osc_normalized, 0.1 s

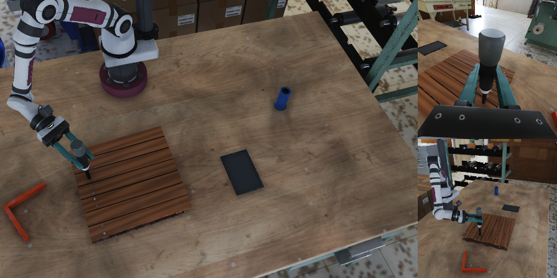R 394 -187 170, 79 52 -31, 55 -83 -1, 29. Camera 1003 -117 1210, -47 24 -85, 32 94 8

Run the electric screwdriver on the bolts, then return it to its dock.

[0.000, 0.001, 0.007, 0.000, 0.000, 0.000, 0.99]
